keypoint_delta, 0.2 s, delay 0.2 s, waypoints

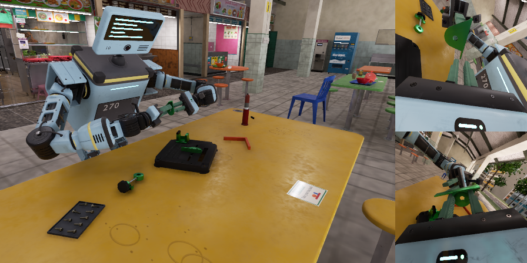R -131 294 1063, 60 -12 79, 51 -71 -49, 32. L -115 310 1134, -81 18 -55, -50 -70 51, 13. Base. Camera 529, 1 35 94, 100 -3 0

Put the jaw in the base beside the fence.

R501501500516480484485524515 L500498502500500501500500501
